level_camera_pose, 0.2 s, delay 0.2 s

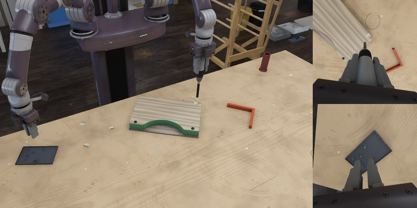R -491 784 813, -1 100 2, 85 2 -53, 16. L 185 648 1062, 0 100 0, 89 0 45, 32. Base. Camera 899, 0 62 78, 100 1 0
R377696453499600502585502447016 L546662515500600500589500545032 B500500500

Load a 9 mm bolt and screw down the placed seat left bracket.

R375699454497600508532508406012 L546662515500600500589500545022
